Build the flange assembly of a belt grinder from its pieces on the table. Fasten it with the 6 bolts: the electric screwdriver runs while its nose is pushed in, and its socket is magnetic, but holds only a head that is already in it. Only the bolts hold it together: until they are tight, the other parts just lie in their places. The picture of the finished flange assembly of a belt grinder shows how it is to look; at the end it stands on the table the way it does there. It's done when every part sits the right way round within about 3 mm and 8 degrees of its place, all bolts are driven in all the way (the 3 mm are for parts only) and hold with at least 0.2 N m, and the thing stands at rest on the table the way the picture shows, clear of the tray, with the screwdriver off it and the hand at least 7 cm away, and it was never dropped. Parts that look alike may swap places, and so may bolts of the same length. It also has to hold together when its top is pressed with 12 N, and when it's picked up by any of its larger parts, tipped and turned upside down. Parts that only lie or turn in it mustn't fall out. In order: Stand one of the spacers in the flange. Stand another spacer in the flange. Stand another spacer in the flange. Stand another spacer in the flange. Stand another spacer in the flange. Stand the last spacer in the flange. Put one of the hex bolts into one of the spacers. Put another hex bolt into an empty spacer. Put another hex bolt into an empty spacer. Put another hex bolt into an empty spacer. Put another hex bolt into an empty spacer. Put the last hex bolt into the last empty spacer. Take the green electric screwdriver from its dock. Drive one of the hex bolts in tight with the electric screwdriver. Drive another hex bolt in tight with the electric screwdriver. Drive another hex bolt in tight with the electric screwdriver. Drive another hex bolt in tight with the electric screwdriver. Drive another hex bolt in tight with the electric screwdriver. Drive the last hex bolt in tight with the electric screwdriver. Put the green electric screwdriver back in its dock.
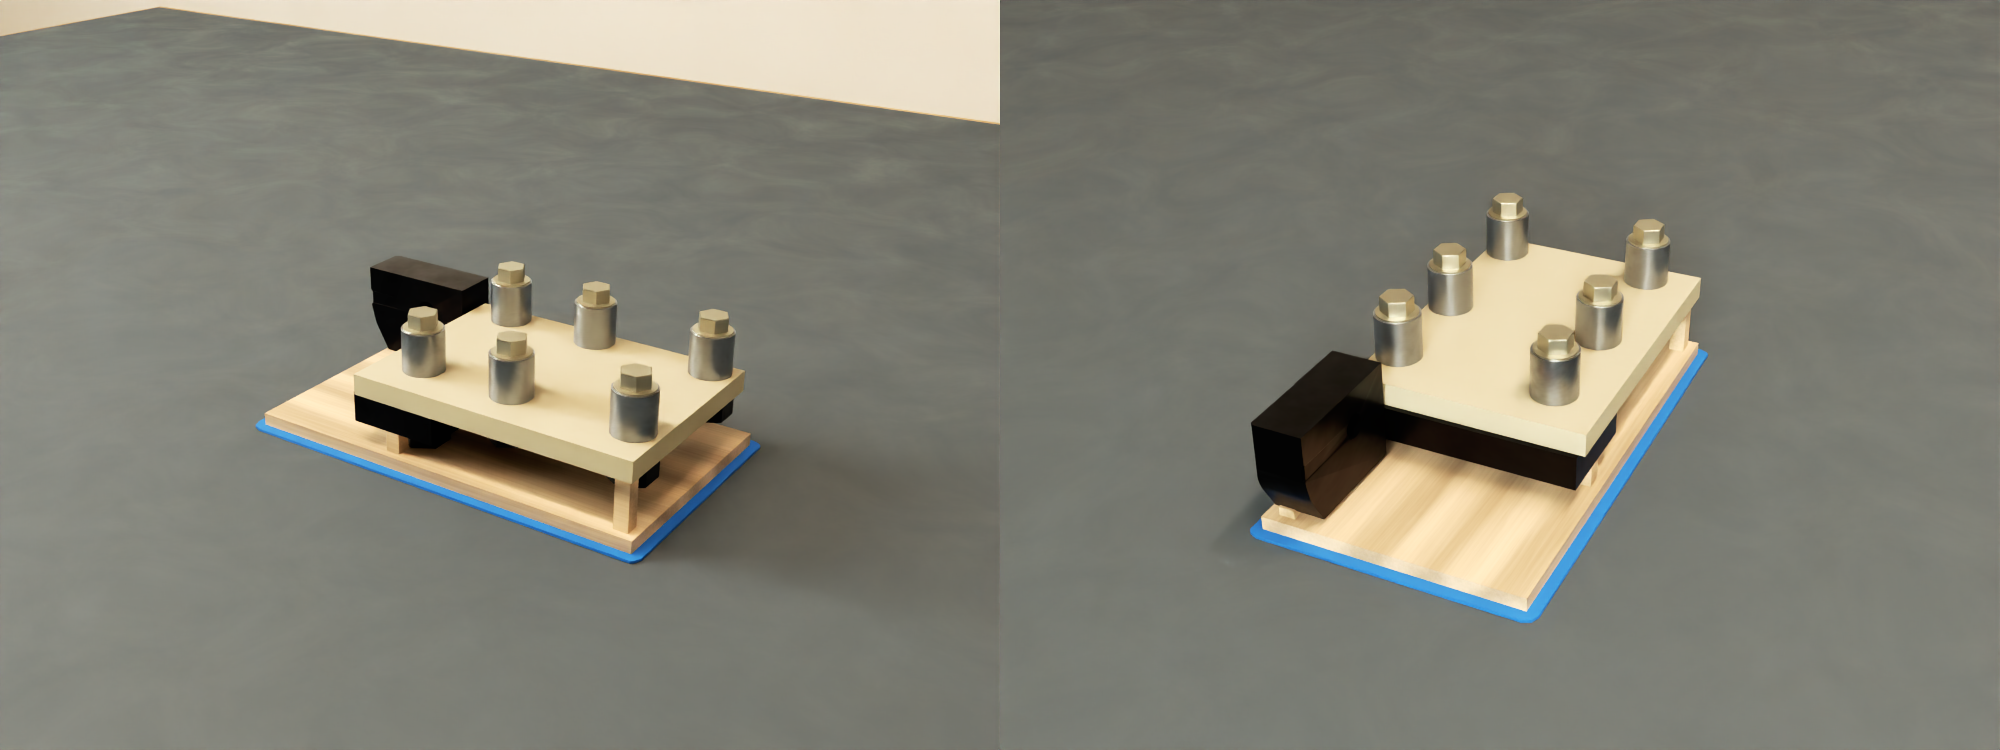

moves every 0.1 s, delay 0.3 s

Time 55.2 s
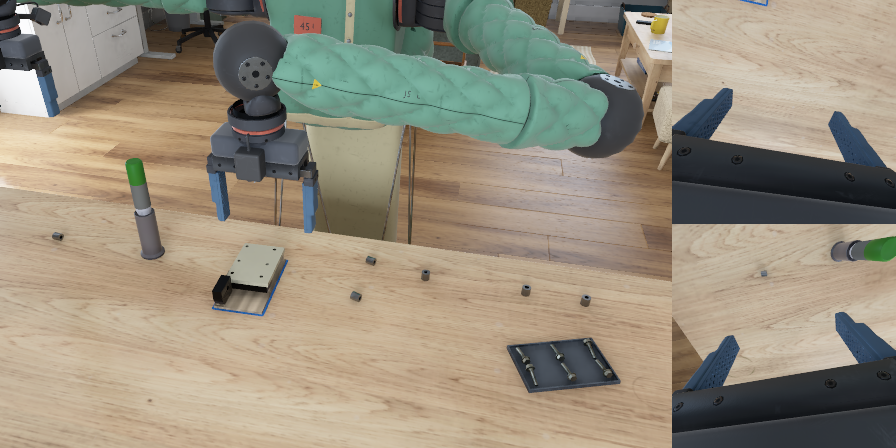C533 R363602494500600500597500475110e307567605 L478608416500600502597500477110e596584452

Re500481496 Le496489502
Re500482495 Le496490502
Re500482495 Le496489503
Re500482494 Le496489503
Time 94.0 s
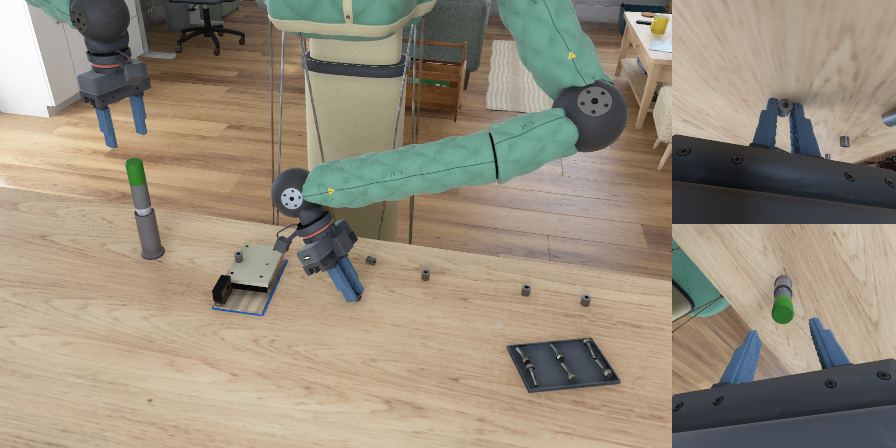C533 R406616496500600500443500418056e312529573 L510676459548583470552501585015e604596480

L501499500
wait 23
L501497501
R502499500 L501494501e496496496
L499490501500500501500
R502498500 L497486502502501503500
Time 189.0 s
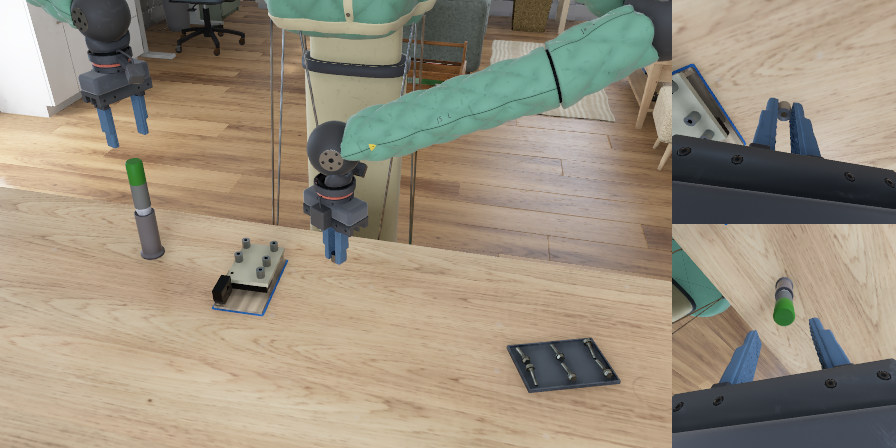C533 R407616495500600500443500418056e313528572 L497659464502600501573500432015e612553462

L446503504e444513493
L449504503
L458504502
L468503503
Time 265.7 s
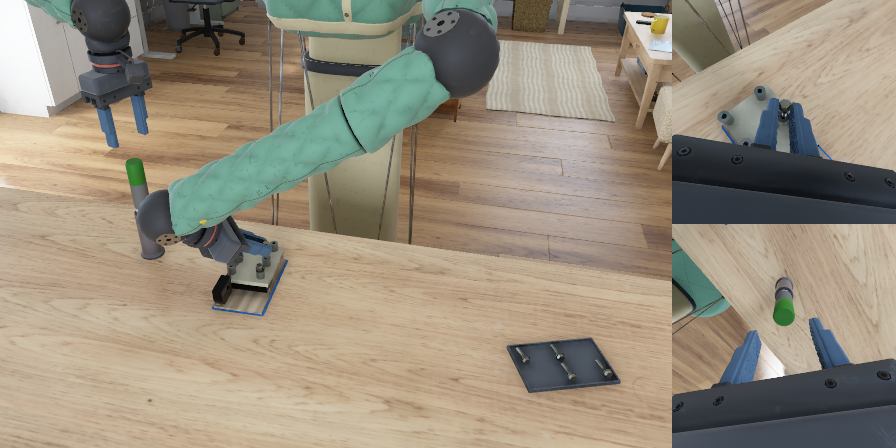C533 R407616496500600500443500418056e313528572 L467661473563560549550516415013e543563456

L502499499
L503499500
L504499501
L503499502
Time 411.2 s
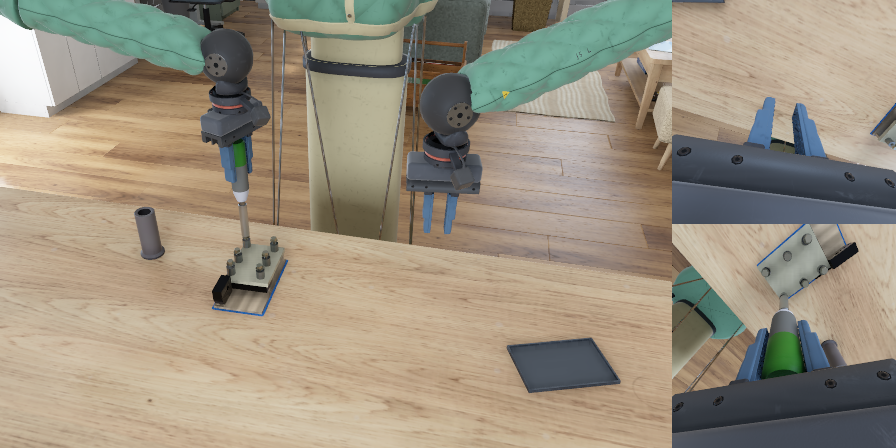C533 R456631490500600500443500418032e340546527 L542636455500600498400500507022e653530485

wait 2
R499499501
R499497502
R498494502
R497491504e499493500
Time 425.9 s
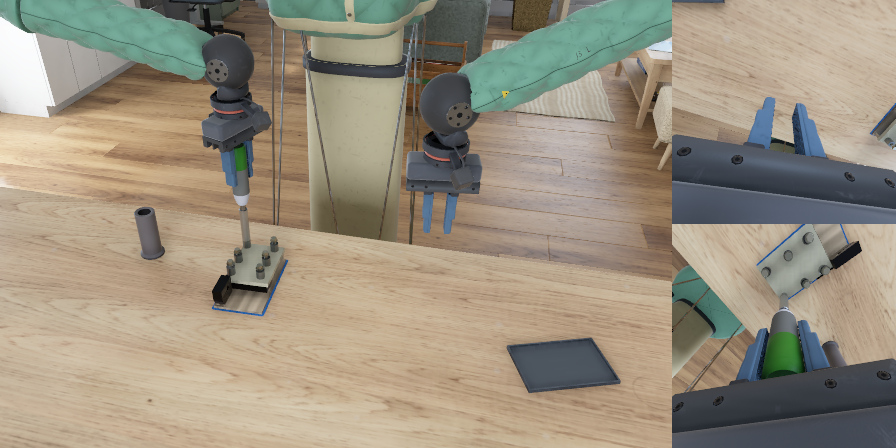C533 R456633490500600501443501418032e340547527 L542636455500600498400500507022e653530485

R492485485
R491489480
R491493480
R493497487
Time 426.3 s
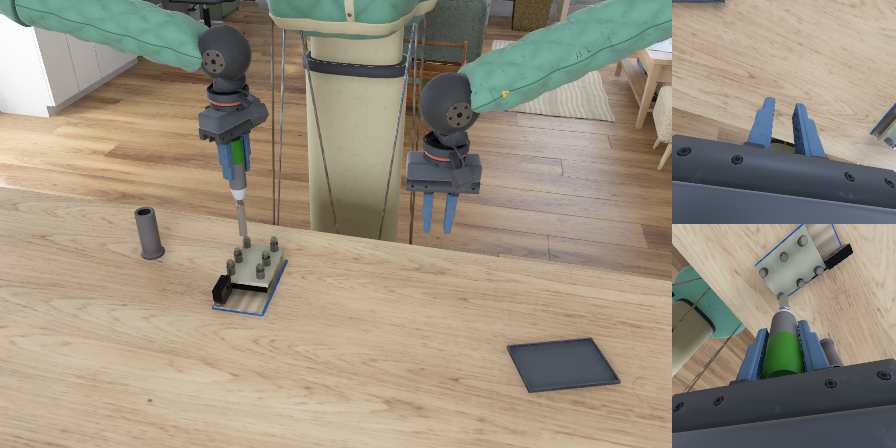C533 R455628487500600500443500418032e340545527 L542636455500600498400500507022e653530485

R496498494
R498498499499500500500
hold
hold
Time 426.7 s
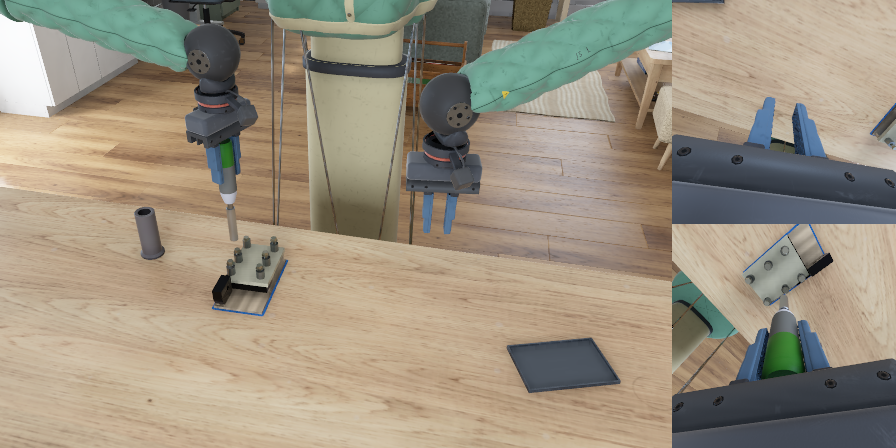C533 R452627480500600501443501418032e339542527 L542636455500600498400500507022e653530485

hold
hold
hold
hold
hold
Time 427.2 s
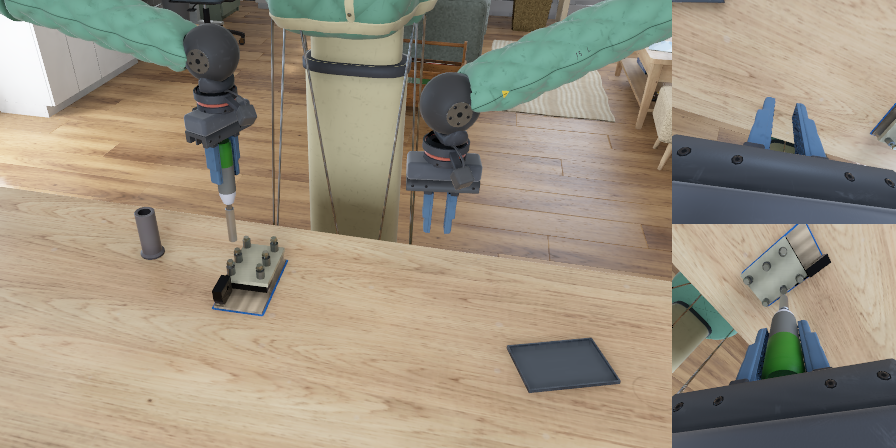C533 R452627480500600500443500418032e339542527 L542636455500600498400500507022e653530485

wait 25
R500499500
R503501498
R505503497e508502491
R504504498
R502504499
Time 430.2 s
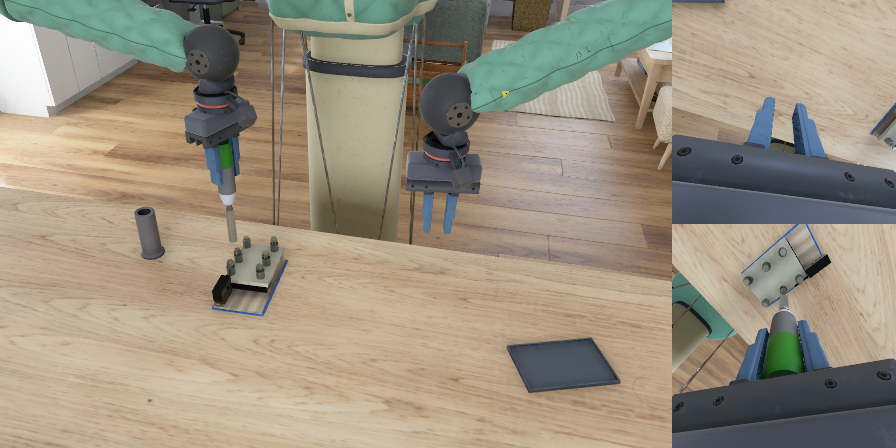C533 R452627479500600500443500418032e339542527 L542636455500600498400500507022e653530485

R500503500
hold
R499499501
R499499501
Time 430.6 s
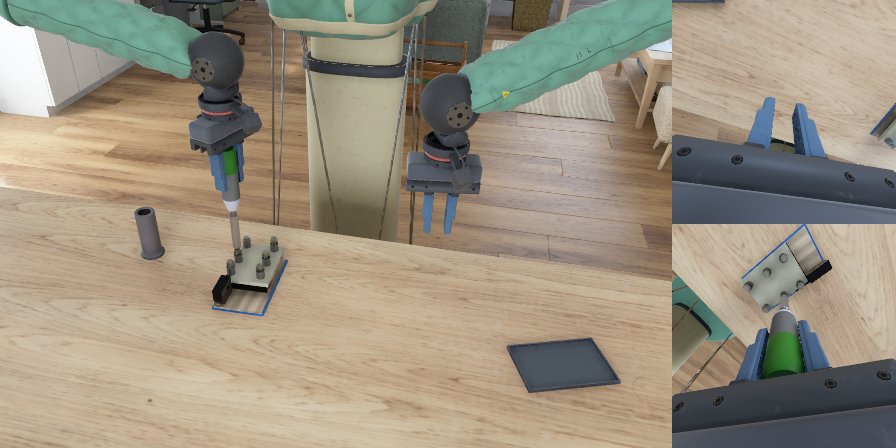C533 R454629478500600500443500418032e341543525 L542636455500600498400500507022e653530485

R499500501
hold
hold
R499499501
R499500502
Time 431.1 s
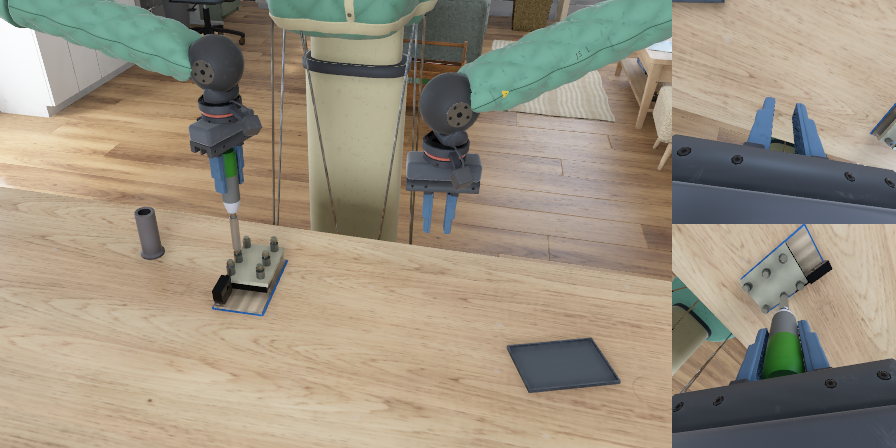C533 R454630478500600500443500418032e341544524 L542636455500600498400500507022e653530485

R499500502
hold
hold
hold
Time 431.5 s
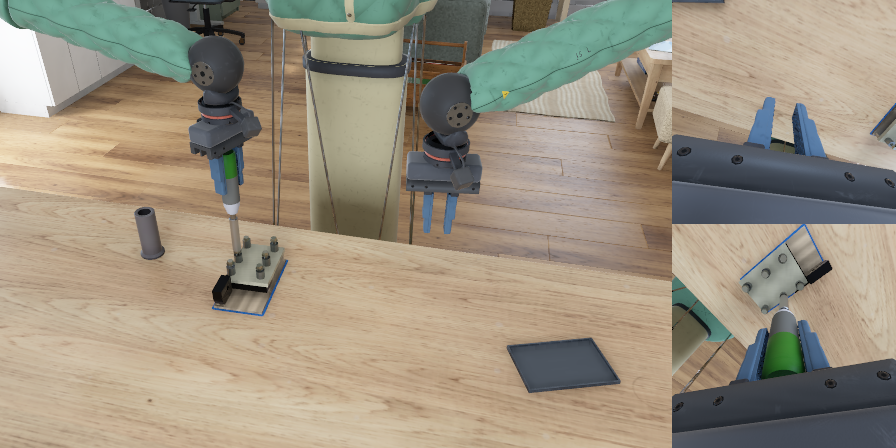C533 R454631478500600500443500418032e341544525 L542636455500600498400500507022e653530485

hold
hold
R500499501
R500500502
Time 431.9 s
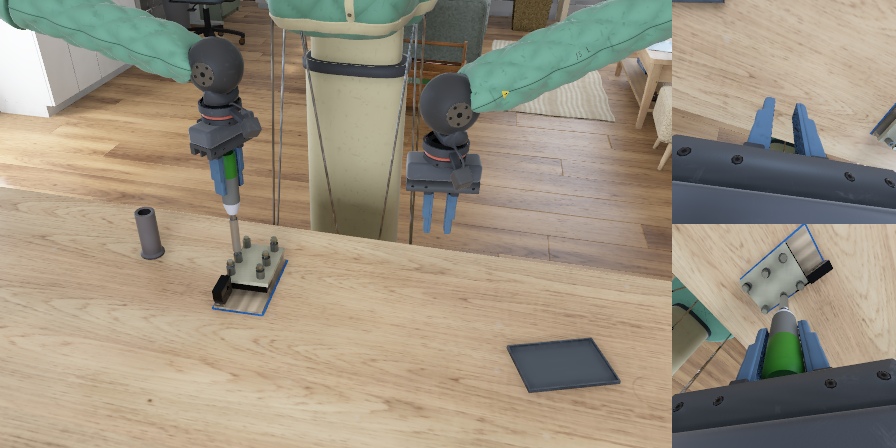C533 R454631478500600500443500418032e341544525 L542636455500600498400500507022e653530485

R500501502
R500501502
R500501502
R499502502
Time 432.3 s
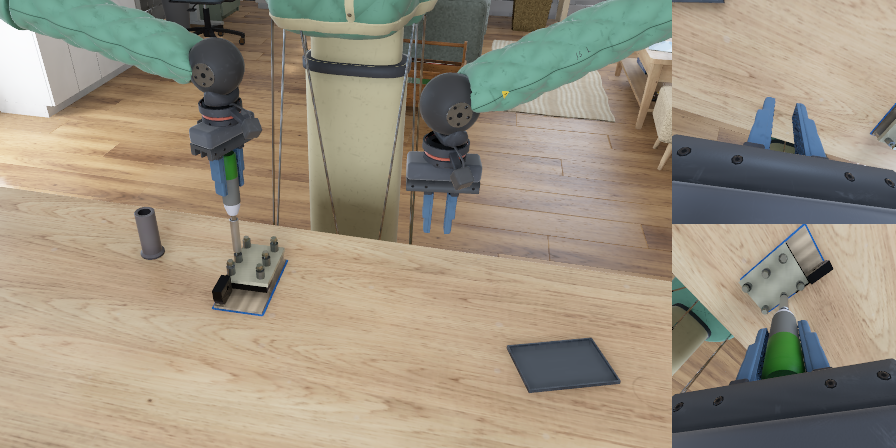C533 R454631478500600500443500418032e341544525 L542636455500600498400500507022e653530485

R499503502
R499504501
hold
hold
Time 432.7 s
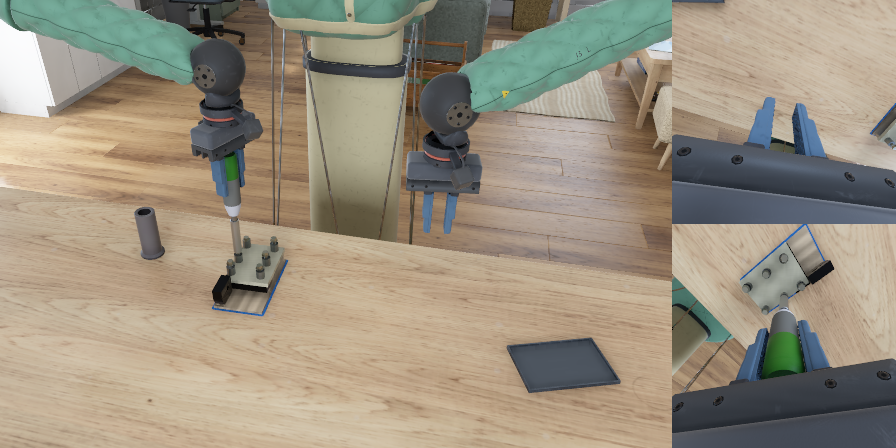C533 R454632478500600500443500418032e341545525 L542636455500600498400500507022e653530485

R500502502
hold
hold
R499502501
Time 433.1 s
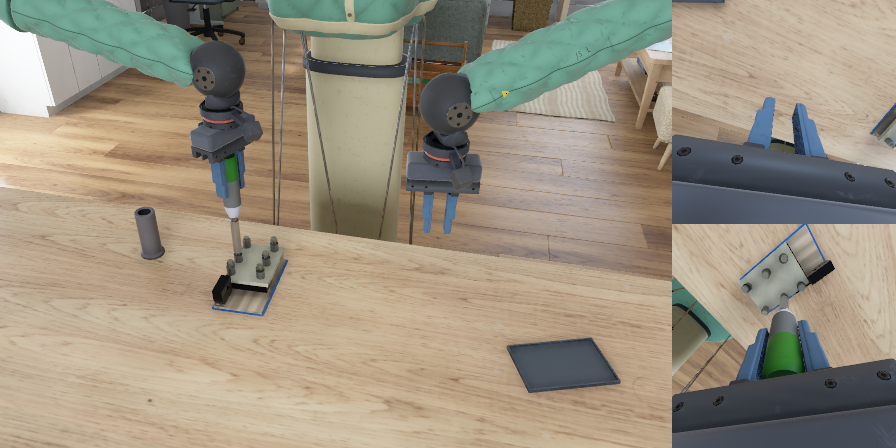C533 R454632478500600500443500418032e342545524 L542636455500600498400500507022e653530485

R499503501
hold
hold
R499503502
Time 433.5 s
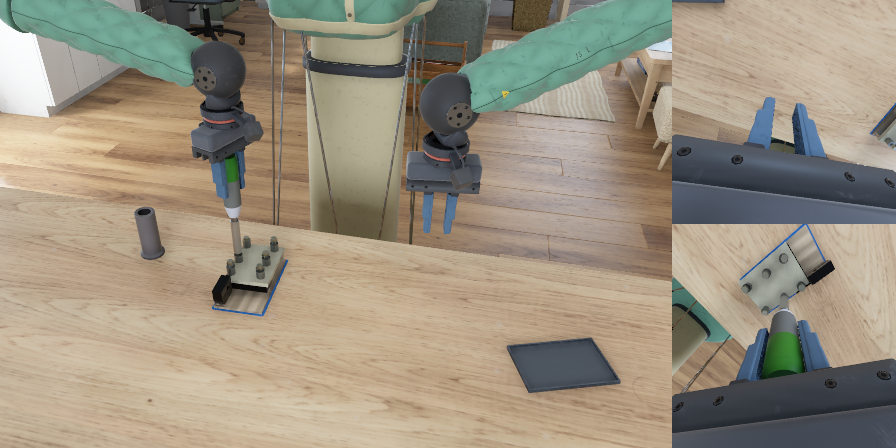C533 R454633478500600500443500417032e342545524 L542636455500600498400500507022e653530485

hold
hold
R499502502
R499503502
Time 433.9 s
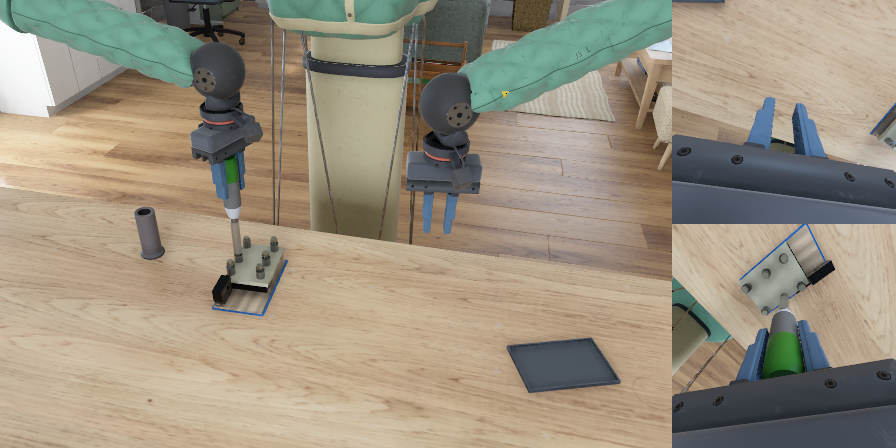C533 R454633478500600500444500417032e342546524 L542636455500600498400500507022e653530485

hold
R500503501
hold
hold
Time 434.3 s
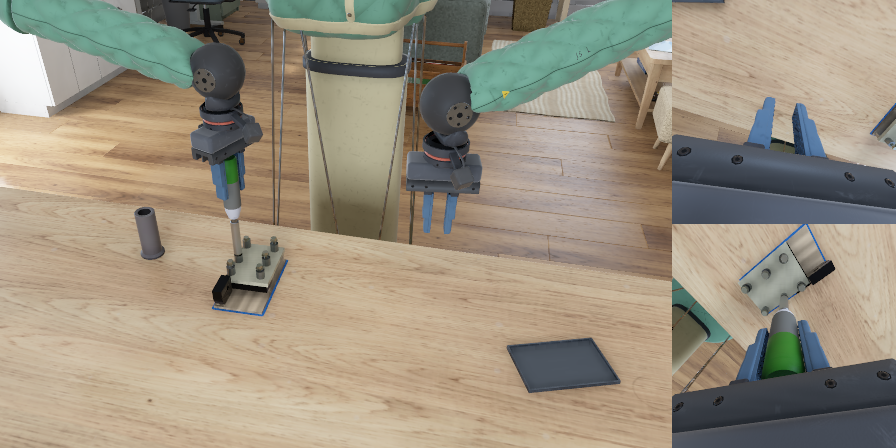C533 R454633478500600500444500417032e341546525 L542636455500600498400500507022e653530485

R499503502
hold
R499503502
R500503501
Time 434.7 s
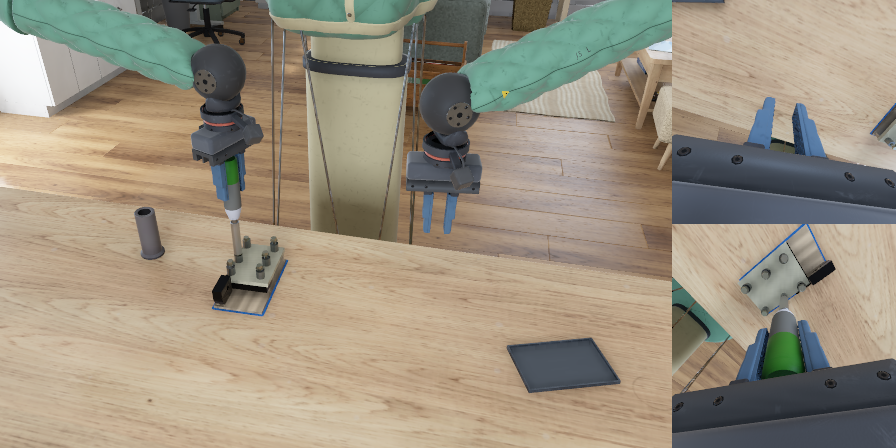C533 R454634478500600500443500417032e342546524 L542636455500600498400500507022e653530485

hold
R499504501
R499504502
R499505502
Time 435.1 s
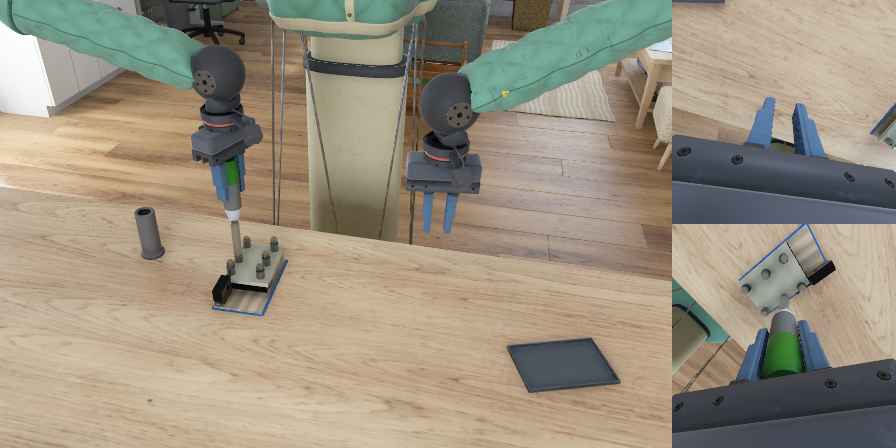C533 R454634478500600500443500417032e342546525 L542636455500600498400500507022e653530485

R500505502500502500500
hold
hold
hold
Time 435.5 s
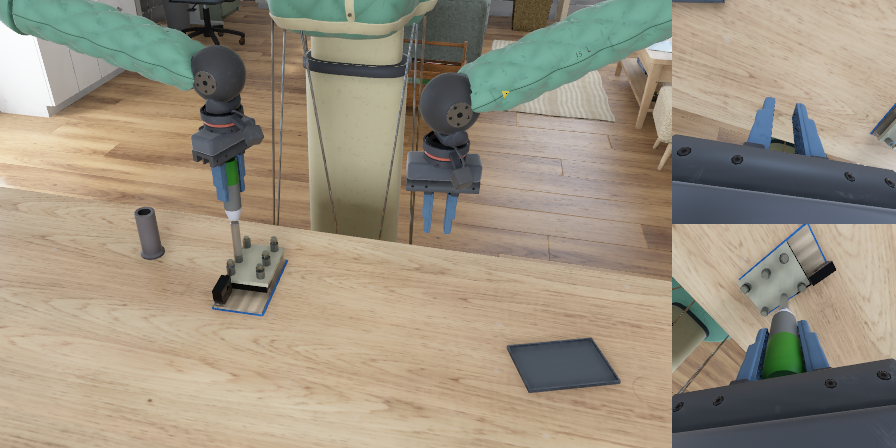C533 R454634478500600500444500417031e342546524 L542636455500600498400500507022e653530485

hold
R499504502
R499501502
R499497502
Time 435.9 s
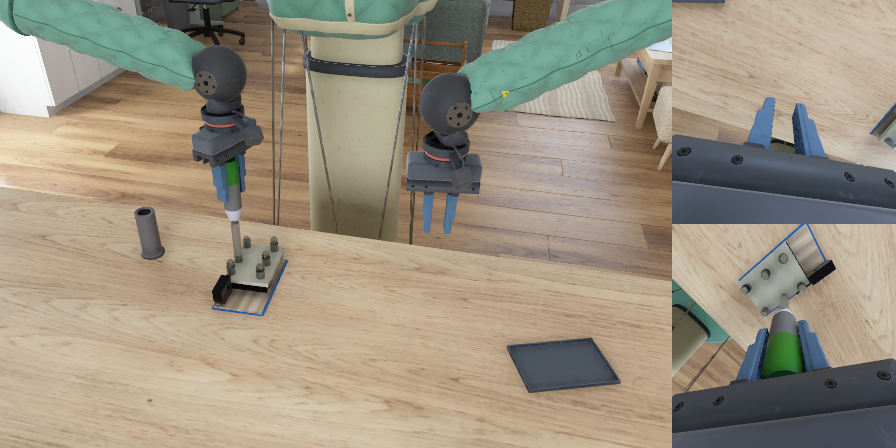C533 R454634478499600500443500418031e342546524 L542636455500600498400500507022e653530485

R499489501
R498483499e500490497
R494480491
R491483484
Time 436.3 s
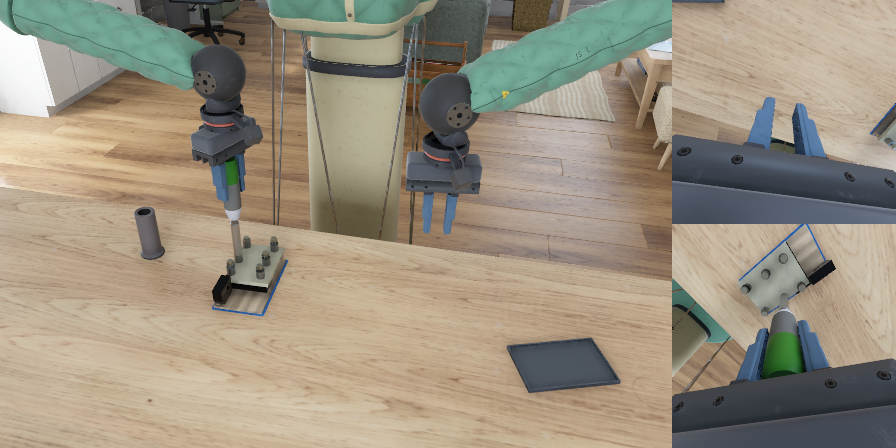C533 R454634478500600500443500418031e342546525 L542636455500600498400500507022e653530485

R490490485
R493495489
R496498495
hold
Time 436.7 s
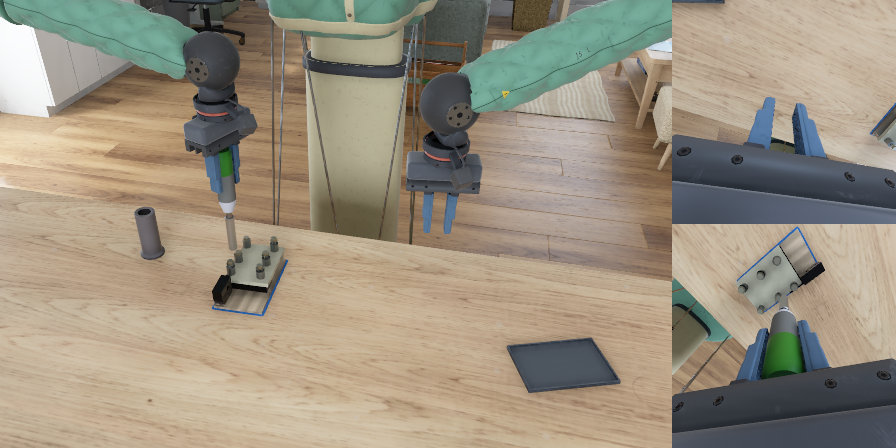C533 R452628474500600500443500418031e341542524 L542636455500600498400500507022e653530485

hold
hold
hold
hold
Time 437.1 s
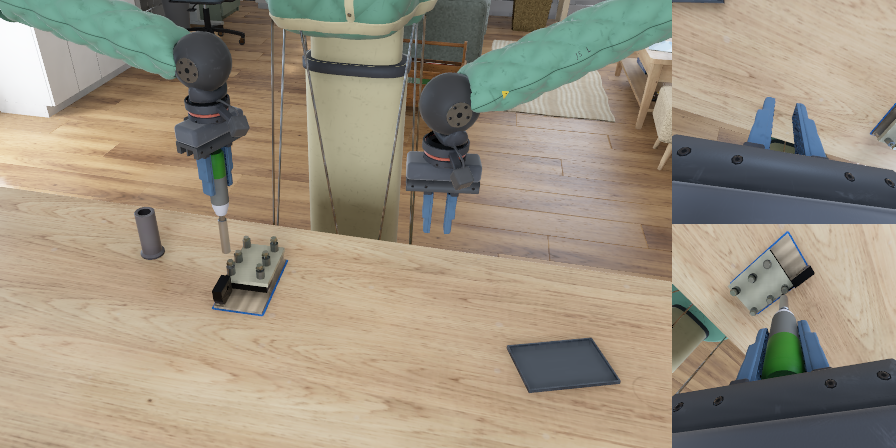C533 R450627471500600500443500418031e341541524 L542636455500600498400500507022e653530485

R499498501
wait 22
R501499500
R503500497
R504502495
R503503496
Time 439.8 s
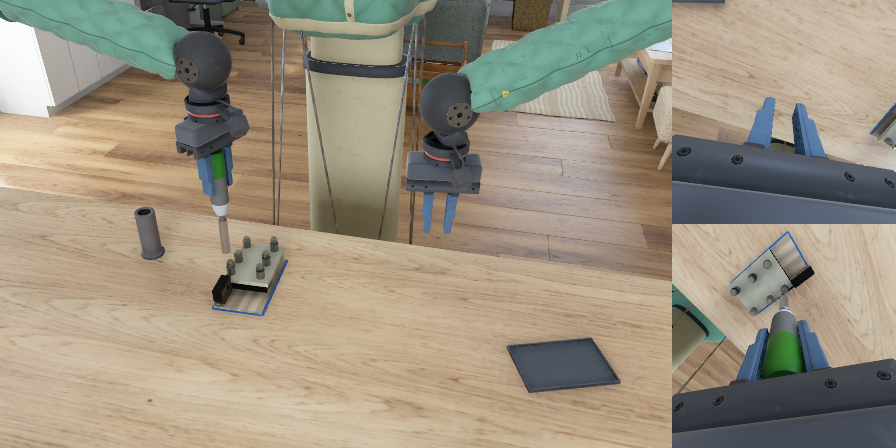C533 R450627471500600500443500418031e341541524 L542636455500600498400500507022e653530485

R501503498
R500501500
R499500501
R499500501
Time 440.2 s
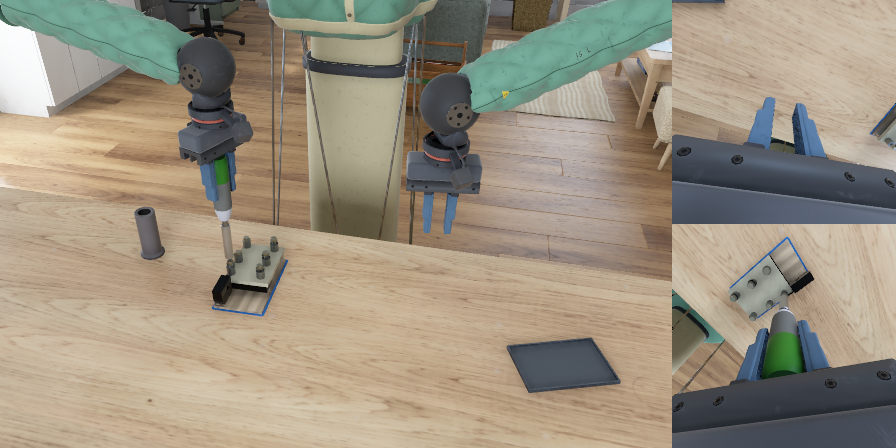C533 R452629469500600500443500418031e342542523 L542636455500600498400500507022e653530485

R499501501
hold
R500500501
hold
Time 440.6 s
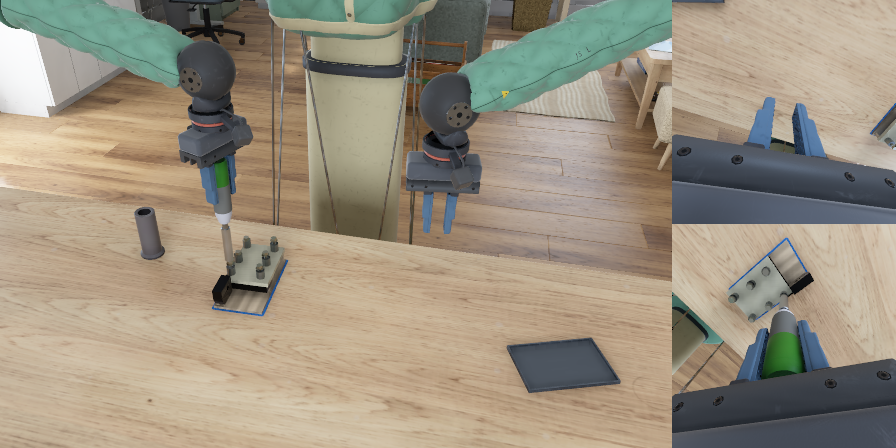C533 R452630468500600500443500418031e343543523 L542636455500600498400500507022e653530485

R499500502
hold
R499501502
hold
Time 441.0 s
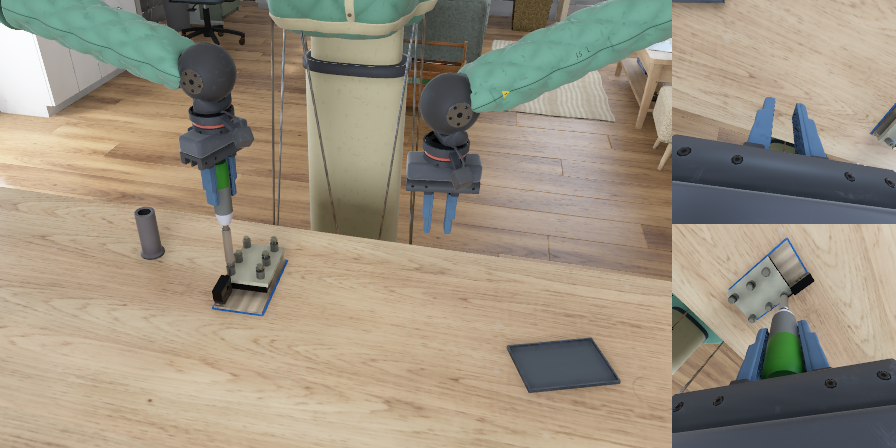C533 R452630468500600500443500418031e343543522 L542636455500600498400500507022e653530485

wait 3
R499501502
R499502502
R499504502
hold
hold
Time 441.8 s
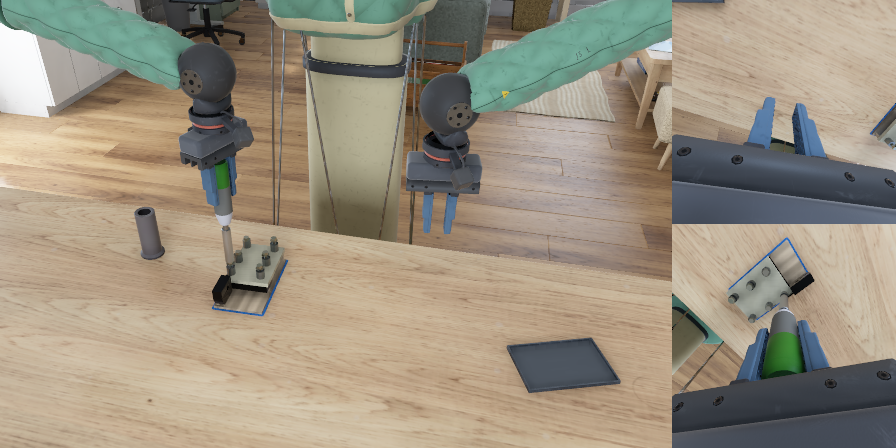C533 R452630469500600500443500418031e343543523 L542636455500600498400500507022e653530485

hold
R499502501
hold
R499501502
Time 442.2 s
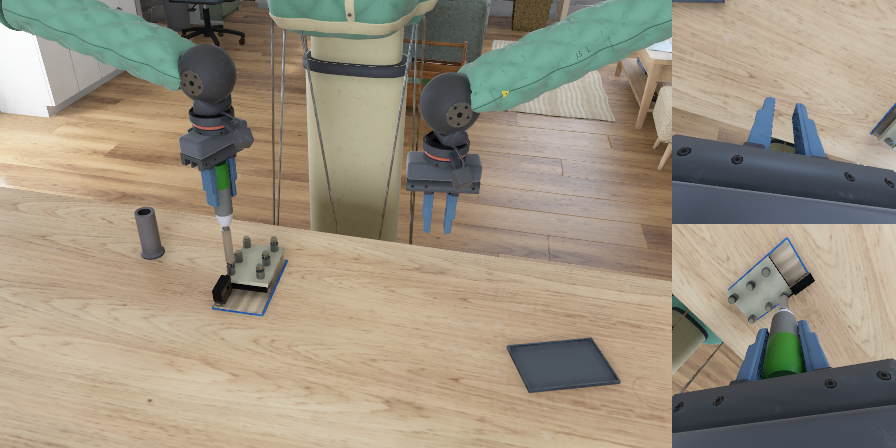C533 R452631469500600500443500418031e343544523 L542636455500600498400500507022e653530485

R499498503
R499498503
hold
hold
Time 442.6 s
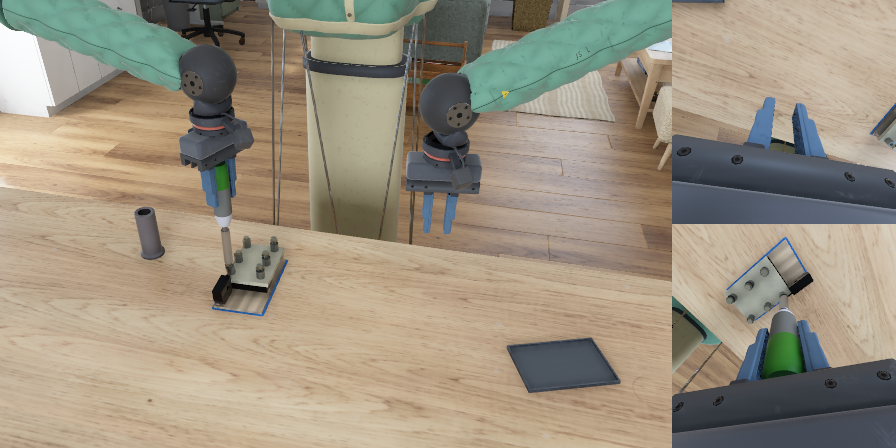C533 R452631468499600500443499418031e343543522 L542636455500600498400500507022e653530485

hold
hold
R499499502
R499497502
